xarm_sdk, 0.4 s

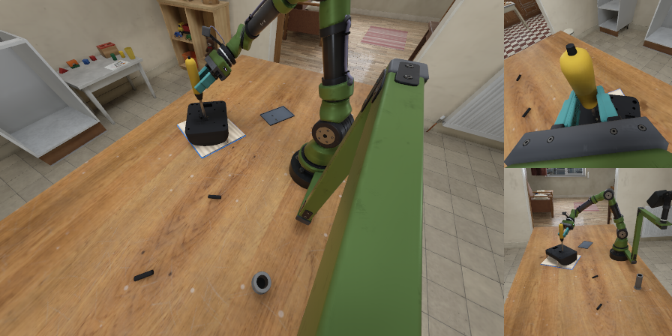R 469 21 227, 49 70 -53, 82 -57 0, 33. Camera 16 436 537, 29 -51 -81, -87 -49 0
arm.set_servo_cartesian([469.4, 20.9, 227.1, -179.7, -58.0, 54.7])
arm.set_gripper_position(301)

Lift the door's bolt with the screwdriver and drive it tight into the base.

arm.set_servo_cartesian([467.9, 16.8, 227.4, -179.7, -58.1, 54.7])
arm.set_gripper_position(13)
